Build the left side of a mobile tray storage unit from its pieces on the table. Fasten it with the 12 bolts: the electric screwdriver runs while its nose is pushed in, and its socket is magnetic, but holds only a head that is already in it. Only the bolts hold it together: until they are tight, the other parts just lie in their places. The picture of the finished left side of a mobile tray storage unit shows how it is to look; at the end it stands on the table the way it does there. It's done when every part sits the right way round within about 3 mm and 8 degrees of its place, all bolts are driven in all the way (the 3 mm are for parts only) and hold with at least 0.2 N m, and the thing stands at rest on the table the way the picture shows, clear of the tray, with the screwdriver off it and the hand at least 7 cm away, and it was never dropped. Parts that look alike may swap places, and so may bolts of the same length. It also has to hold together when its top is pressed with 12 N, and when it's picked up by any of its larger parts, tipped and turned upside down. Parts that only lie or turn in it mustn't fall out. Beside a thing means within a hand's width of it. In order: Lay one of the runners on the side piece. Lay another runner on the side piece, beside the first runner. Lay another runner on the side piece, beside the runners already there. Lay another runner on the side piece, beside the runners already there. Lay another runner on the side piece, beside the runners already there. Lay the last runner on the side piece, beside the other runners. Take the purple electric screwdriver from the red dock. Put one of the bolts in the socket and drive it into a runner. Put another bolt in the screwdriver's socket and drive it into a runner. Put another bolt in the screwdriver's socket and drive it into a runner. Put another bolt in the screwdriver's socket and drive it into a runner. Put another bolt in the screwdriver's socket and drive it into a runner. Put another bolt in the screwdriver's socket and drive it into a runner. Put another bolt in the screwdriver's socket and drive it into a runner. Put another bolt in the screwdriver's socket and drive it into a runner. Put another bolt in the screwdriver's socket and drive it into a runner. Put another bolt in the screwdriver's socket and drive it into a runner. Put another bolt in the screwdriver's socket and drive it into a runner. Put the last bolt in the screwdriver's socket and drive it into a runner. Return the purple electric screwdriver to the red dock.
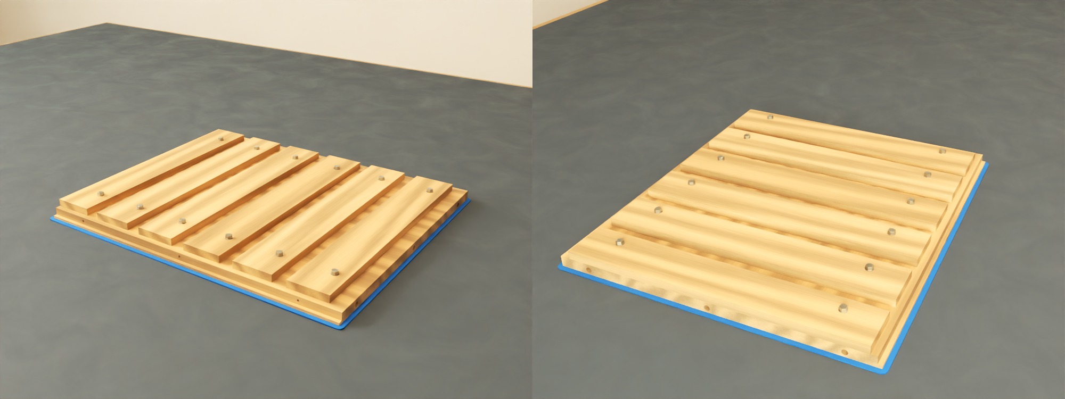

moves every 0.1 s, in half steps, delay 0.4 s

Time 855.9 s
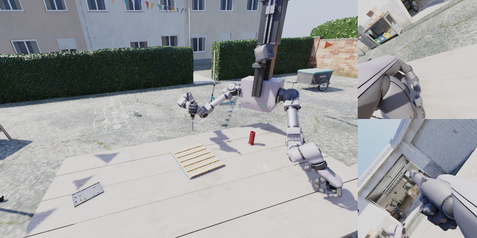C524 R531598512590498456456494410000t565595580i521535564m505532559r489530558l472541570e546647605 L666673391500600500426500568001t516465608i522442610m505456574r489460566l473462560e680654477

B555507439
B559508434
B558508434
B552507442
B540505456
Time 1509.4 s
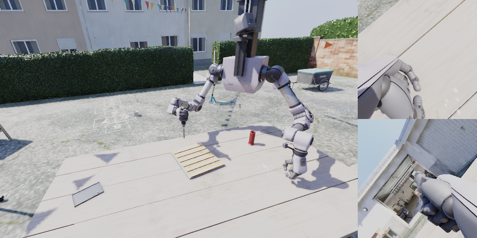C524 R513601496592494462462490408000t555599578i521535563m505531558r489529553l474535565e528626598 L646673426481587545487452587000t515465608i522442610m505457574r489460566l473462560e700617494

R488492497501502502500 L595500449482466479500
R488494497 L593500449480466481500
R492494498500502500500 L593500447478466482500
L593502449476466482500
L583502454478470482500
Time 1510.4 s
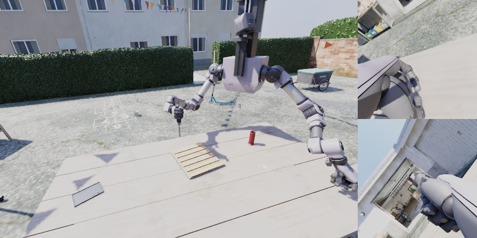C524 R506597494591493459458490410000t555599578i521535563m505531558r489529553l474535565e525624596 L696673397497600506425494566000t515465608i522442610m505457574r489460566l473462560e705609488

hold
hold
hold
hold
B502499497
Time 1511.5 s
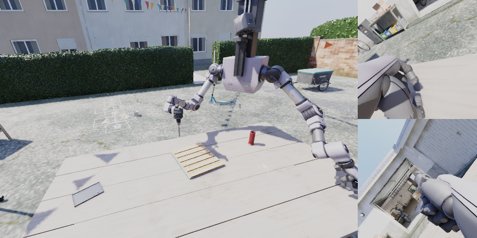C524 R503598496590493457456490411000t555599578i521535563m505531558r489529553l474535565e523624599 L695674391500600501423499564000t515465608i522442610m505457574r489460566l473462560e698610483

B536483428
B533485433
B529487442
B522490457
R504502499 B514494473
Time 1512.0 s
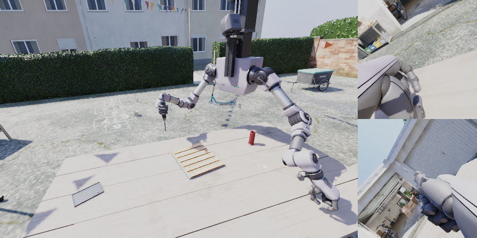C524 R471597518578493438437490423000t555599578i521535563m505531558r489529553l474535565e513624615 L635674372500600501439499579000t515465608i522442610m505457574r489460566l473462560e656610461

B506498487
B505500488
L505498497 B512501476
B523501459
B532500444
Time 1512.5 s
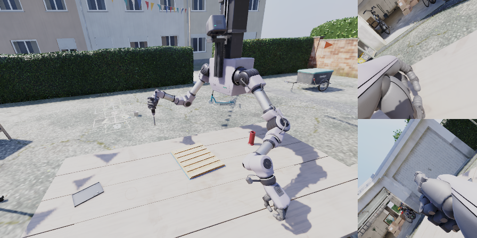C524 R451597539566493426425490434000t555599578i521535563m505531558r489529553l474535565e510624625 L588674368500600501453499588000t515465608i522442610m505457574r489460566l473462560e629610453

R492496500501500502500 B537499434
B539499429
R501500502 B539499428
B537500432
B532500442
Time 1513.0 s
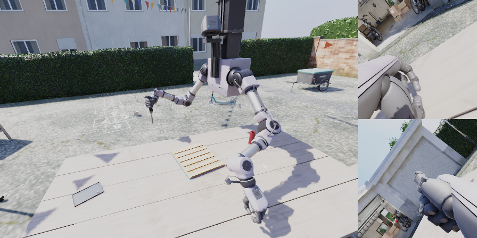C524 R440597552556493418417490445000t555599578i521535563m505531558r489529553l474535565e509624631 L554673365500600501465499594000t515465608i522442610m505457574r489460566l473462560e600610443

B525500454
B517500469
B508500485
B505502490
B509505480
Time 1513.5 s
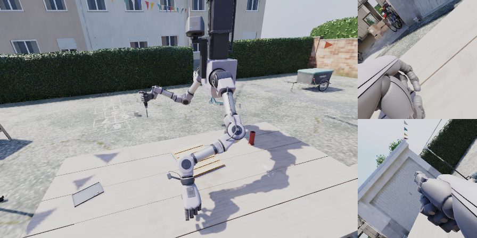C524 R423597582535494407407490466000t555599578i521535563m505531558r489529553l474535565e509624642 L489673373500600501488499599000t515465608i522442610m505457574r489460566l473462560e555610437

B518509462
L490498500500500502500 B527511446
B533514436
L498500501 B536515430
B537515427
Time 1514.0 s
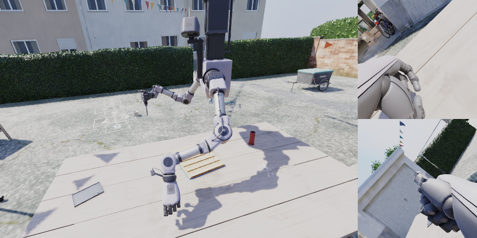C524 R421598591528493404404490473000t555599578i521535563m505531558r489529553l474535565e510624644 L471674377501600501496499600000t515465608i522442610m505457574r489460566l473462560e540610436

B535514431
B532513438
B526511449
B518508463
B509504481
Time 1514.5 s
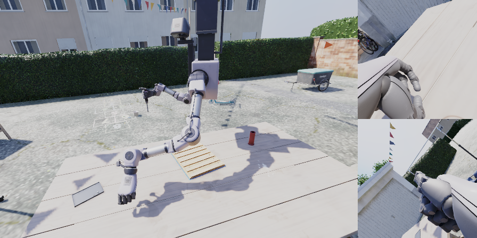C524 R414597616504493400401490497000t555599578i521535563m505531558r489529553l474535565e515624646 L412673397500600500520500598000t515465608i522442610m505457574r489460566l473462560e493610437

hold
hold
hold
hold
hold
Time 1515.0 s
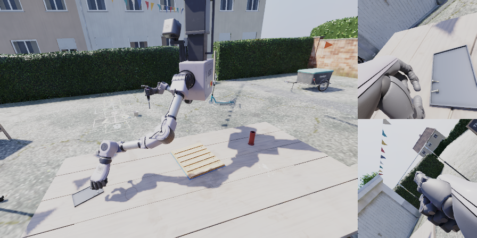C524 R413597632490493401401490510000t555599578i521535563m505531558r489529553l474535565e517624647 L381673415500600500533500594000t515465608i522442610m505457574r489460566l473462560e472610442

hold
hold
hold
hold
hold
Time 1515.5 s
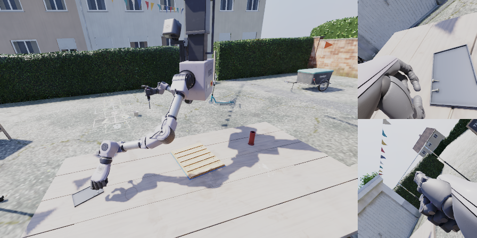C524 R414597631491493401401490510000t555599578i521535563m505531558r489529553l474535565e517624647 L382674414500600501533499594000t515465608i522442610m505457574r489460566l473462560e472610442

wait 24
L498502500t500498500i500502500
L488512497500498500500t500494500i500505500
L477524494
L469530492500496500500i500505500
L471532493t500497500i500504500
L483530496t500499499i500503498r500500499l500500499
L494526499t501495497i500505496m500500497r500500497l500500498
L500520500t501493496i499507495l500500497
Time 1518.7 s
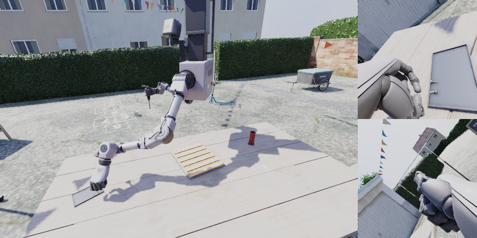C524 R414597631491493401401490510000t555599578i521535563m505531558r489529553l474535565e517624647 L379677413500600501532499595000t515460608i521447610m505457574r489460566l473462560e467613448

L500514502m500500497r500500497
L500508500m500500497r500500497l500500498
L498504500m500500497r500500497l500500498
L496502501m500500497r500500497l500500498
L494502507m500500497r500500497l500500498
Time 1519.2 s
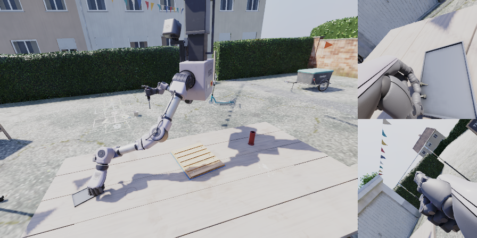C524 R414597631491493401401490510000t555599578i521535563m505531558r489529553l474535565e517624647 L376684413500600501531499595000t515458607i521450609m505456571r489460563l473462557e462616455

L491502512m500500497r500499497l500499498
L488502516m500500497l500499498
L486502517m500500497r500499498l500499498
L486502517m500499498r500499499l500499498
L488502514m500499498r500499499
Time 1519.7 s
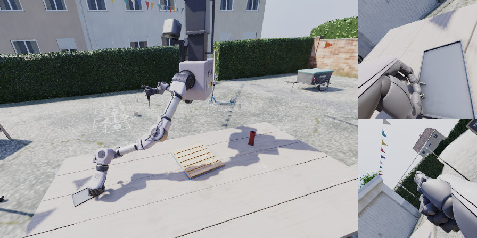C524 R414597631491493401401490510000t555599578i521535563m505531558r489529553l474535565e517624647 L375684413500600501531499595000t514458607i521450609m505456567r489460559l473462554e461616456

L491502510r500499499
Lt502497499i500502499m500500502r500500502l500500501
Lt501503500i500497500m500501507r500501505l500501505
L502502500t501506501i501493501m500501507r500503507l500502507
Lt501506501m500500506r500502507l500501507
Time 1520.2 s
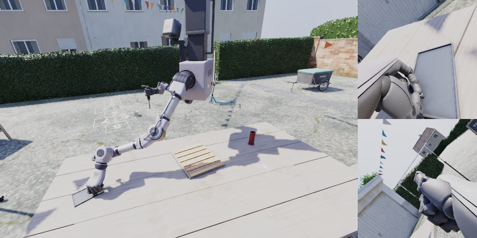C524 R414597631491493401401490510000t555599578i521535563m505531558r489529553l474535565e517624647 L372684417500600501531499595000t514458607i521450609m505455563r488458557l472461552e458617460

Lt500506502m500500506r500500505
Lt500505502
Lt500502500i500499500
hold
Lt500499500
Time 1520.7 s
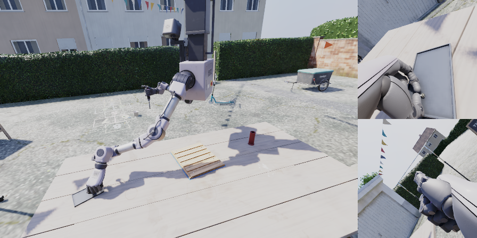C524 R414597631491493401401490510000t555599578i521535563m505531558r489529553l474535565e517624647 L372684417500600501531499595000t516463608i522443609m505456571r489461564l473462559e458617460

L500502500
L500504500
hold
hold
L500504500
hold
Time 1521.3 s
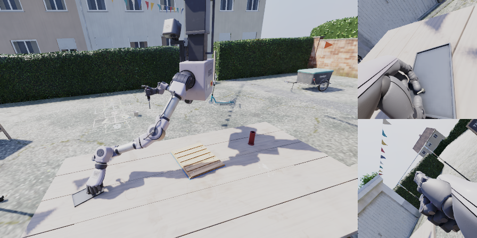C524 R414597631491493401401490510000t555599578i521535563m505531558r489529553l474535565e517624647 L372685417500600501531499595001t516465609i522442610m505456575r489460566l473462560e458617460

hold
L500502502
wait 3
L500504502
Lt500501501i500500501
L500506502
Lt500499501i500501501
L501506502t501498499i500502499m500500499l500500499
Lt501495498i500504498m500500497r500500497l500500497
Lt501494497i500506497
Lm500500497r500500497
Lt501496499m500500497r500500497l500500498
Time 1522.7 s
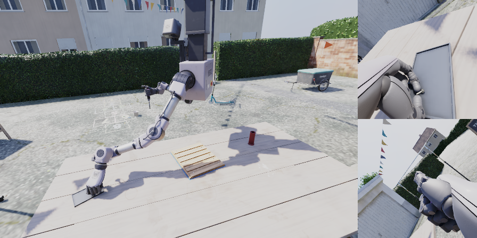C524 R414597631491493401401490510000t555599578i521535563m505531558r489529553l474535565e517624647 L372685417500600500531500595000t516463608i522444609m505456574r489460566l473462559e457617460

L502504500i500503499m500500497l500500498
L502506500m500500497r500500497l500500498
Lm500500497r500500497l500500498
Lt500497500m500500497l500499498
Lm500500497r500499497l500499498
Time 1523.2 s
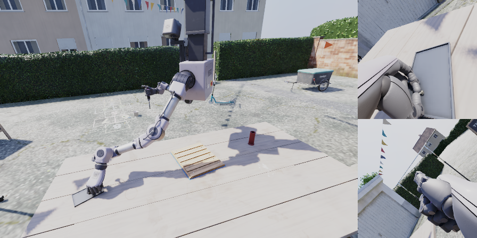C524 R414597631491493401401490510000t555599578i521535563m505531558r489529553l474535565e517624647 L372685417500600501531499595000t516460606i521447608m505456569r489460561l473462556e457617461

Lt501496499m500500497l500499498
Lt501496499i500503498l500499498
Lm500499498r500499499
L502504500r500498499l500499499
L502502500l500499499
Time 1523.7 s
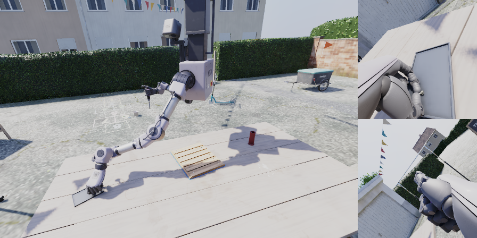C524 R414597631491493401401490510000t555599578i521535563m505531558r489529553l474535565e517624647 L372685417500600500531500595000t516460606i521448608m505456565r488459557l473461553e457617461

L502498500
L502494500
L500490500i500505498
L500486500t501499500i500503499m500500501r500501501l500501501
L500482500m500500502r500501502l500501502
L500476500m500501503r500501503
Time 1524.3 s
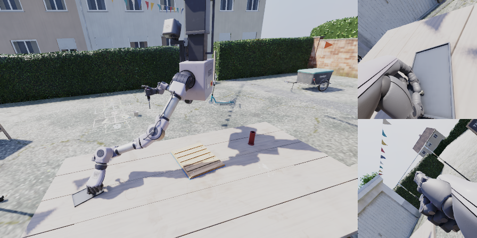C524 R414597631491493401401490510000t555599578i521535563m505531558r489529553l474535565e517624647 L372685417500600501531499595000t516459606i521447608m505455563r488457556l472460551e458617460

L498474500t501498500l500501502
L498474500m500500502
L500476500
L500478500i500503498m500500501
L500486500r500501501
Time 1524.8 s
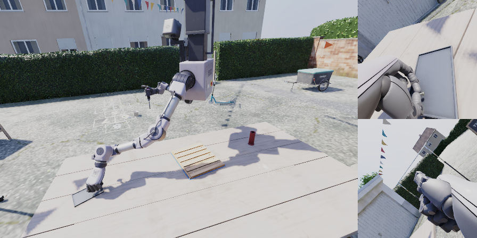C524 R414597631491493401401490510000t555599578i521535563m505531558r489529553l474535565e517624647 L372680417500600500531500595000t516459607i521448608m505456566r488458558l472461553e459616457

L500492502
hold
hold
hold
hold
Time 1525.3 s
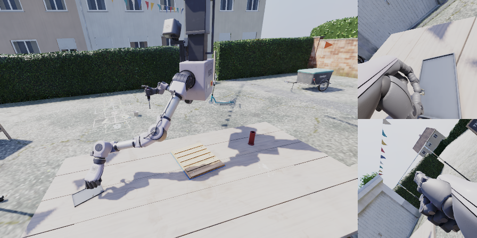C524 R414597631491493401401490510000t555599578i521535563m505531558r489529553l474535565e517624647 L372675417500600501531499595000t516459607i521448609m505456567r488459559l473461554e460615454

hold
hold
hold
hold
hold
hold
hold
hold
hold
hold
Li500504498
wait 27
R499498498 L501500506502500500500
R496498493 L500498518506502499500
R492498490502498500500 L501498539511506497500i500504497
R493498488 L502496560517508496500
R489498485500496500500 L503496581526512496500
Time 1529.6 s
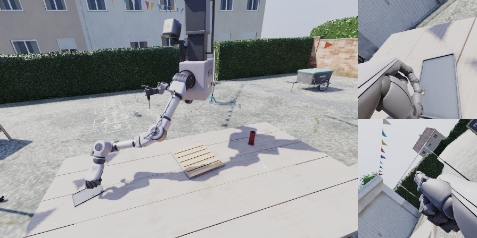C524 R414597631491493401401490510000t555599578i521535563m505531558r489529553l474535565e517624647 L372675418500600501531499595000t516459608i521448609m505456567r488459560l473461554e461615454

R485498478500496500500 L503496596530514495500
R482498473502494500500 L503494604532516494500
R480498472502494500500 L501490607534516496500
R478498470502494499500 L503490608534516496500
R476498463502494499500 L506492609533518498500
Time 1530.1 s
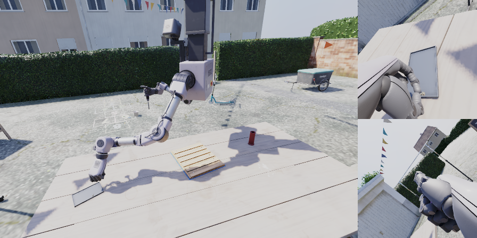C524 R411597627493493400401490507000t555599578i521535563m505531558r489529553l474535565e513625643 L373674435504598518538482591000t516459607i521448609m505456567r488459560l473461554e464615453

R474498456502492500500 L506492609533518498500
R474498456502492500500 L504492610533516498500
R472496456502492500500 L500490611535516500500
R471496458502494500500 L502492610534516502500
R471496458502492500500 L504494608533516502500
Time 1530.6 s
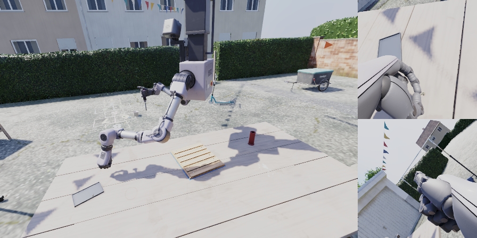C524 R405597617500493400401490500000t555599578i521535563m505531558r489529553l474535565e504624636 L375672467512588546551455573000t516459607i521448609m505456567r488459560l473461554e465618455

R471498458502492500500 L506494611532516504500
R471496460502492500500 L505496613534516506500
R473498460502494499500 L503498608532516506500
R473498460502494499500 L503498608532516506500
R473498460502492500500 L503494608532514506500
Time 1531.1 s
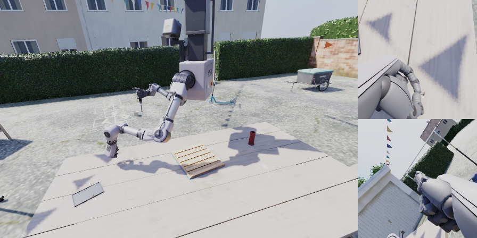C524 R398597607507493400401490494000t555599578i521535563m505531558r489529553l474535565e494622627 L377669493519574565560439552000t516459607i521448609m505456567r488459560l473461554e465622462

R476498465 L504492608531512508500
R482502471502496500500 L504492608531512508500
R485506476502496500500 L506492609531512508500
R483506477502494500500 L504492610531512510500
R484506482 L502494610529510509500
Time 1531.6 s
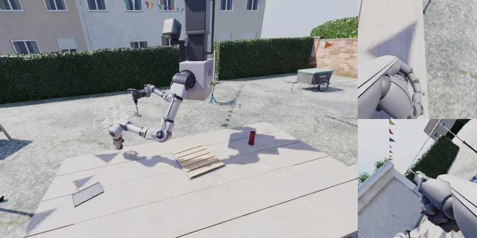C524 R391596596513494401401490487000t555599578i521535563m505531558r489529553l474535565e485617621 L379667525525553581569431523000t516459607i521448609m505456567r488459560l473461554e466628474

R491506487 L502496610529510509500
R496508493 L504496608531508510500
R496508493502498500500 L506498609530508511500
R495508495 L504496608528508511500
R497504497 L504496610528508511500
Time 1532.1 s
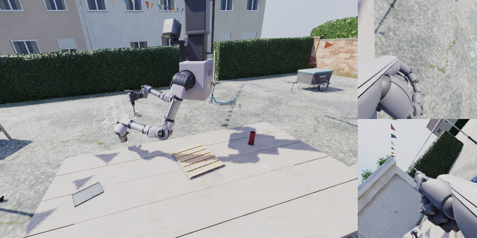C524 R388598592517494402402490484000t555599578i521535563m505531558r489529553l474535565e481614618 L381665554531532590575434497000t516459607i521448609m505456567r488459560l473461554e466632490

R498504500 L502494610529506509500
R500504500 L504496610529504509500
R500504502 L502492610526504511500
L501492607526502511500
L500490593523502508500
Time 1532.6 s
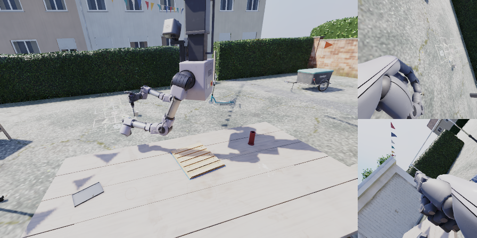C524 R387600591518494402402490483000t555599578i521535563m505531558r489529553l474535565e480614617 L383663582536510593579445475000t516459607i521448609m505456567r488459560l473461554e464632508

R500498500 L503490571517502506500
L504490542509500504500
L503492523506500501500
L500494508
R498498500500500500500
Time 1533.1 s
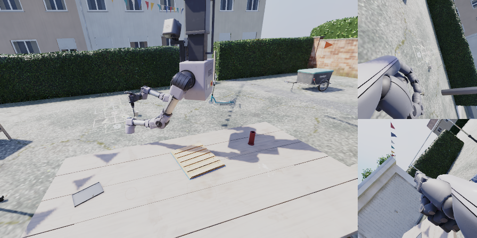C524 R387601591518494402402490483000t555599578i521535563m505531558r489529553l474535565e480614618 L384660605538495592582456464000t516459607i521448609m505456567r488459560l473461554e458626522

hold
R500500500
hold
hold
B497498507
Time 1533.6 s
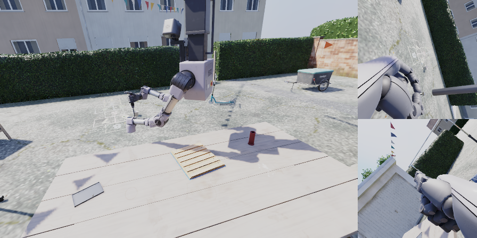C524 R387600591518494402402490483000t555599578i521535563m505531558r489529553l474535565e480614618 L384659608538493592582457462000t516459607i521448609m505456567r488459560l473461554e458625524

B493493521
B487487538
B483482552
B479478562
B477475570
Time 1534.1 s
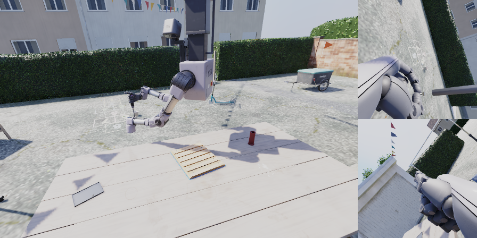C524 R388600586521494403403490479000t555599578i521535563m505531558r489529553l474535565e480614617 L384659603535493593584457466000t516459607i521448609m505456567r488459560l473461554e460625523

B476474574
B476475572
L500500502 B478477567
B481480558
B485484546
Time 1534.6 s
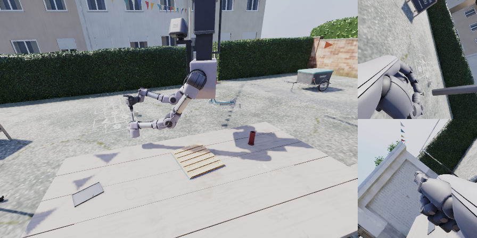C524 R396601563542493409409490459000t555599578i521535563m505531558r489529553l474535565e480614612 L389659578514493599589457484000t516459607i521448609m505456567r488459560l473461554e481625516

B490490529
B495495514
B496498510
B491497520
B484495537
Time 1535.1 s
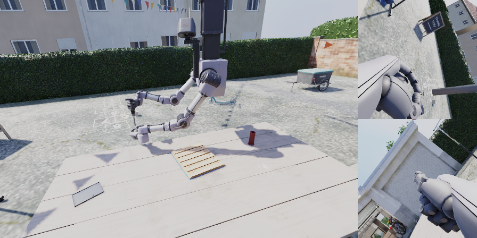C524 R408601543558493419419490443000t555599578i521535563m505531558r489529553l474535565e481614607 L398659557495493600590457501000t516459607i521448609m505456567r488459560l473461554e500625513

B476492552
Rt499500500 B471489564
B468488570
B467487574
B468488572
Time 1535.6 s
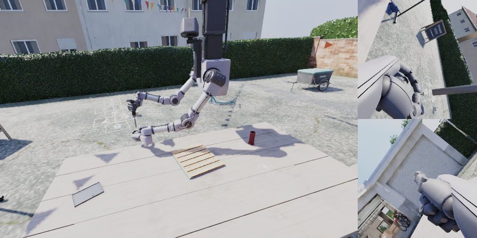C524 R417601532566494425425490435000t555599578i521535563m505531558r489529553l474535565e483614603 L405659545485493599590457510000t516459607i521448609m505456567r488459560l473461554e511625511

B469488568
B474490557
B479492547
B486495532
B493498517
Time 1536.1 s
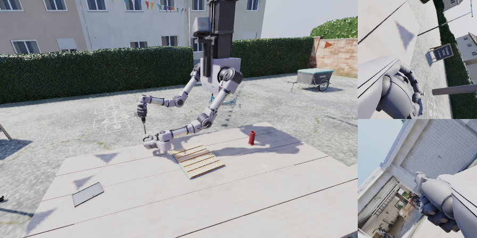C524 R449601505584493446446490417000t554599578i521535563m505532558r489529553l474535565e491614592 L434659514459493591584457535000t516459607i521449609m505456567r488459560l473461554e542625510

Rt500501500 B496500510
B492502517
B484502534
B476503550
B471503562
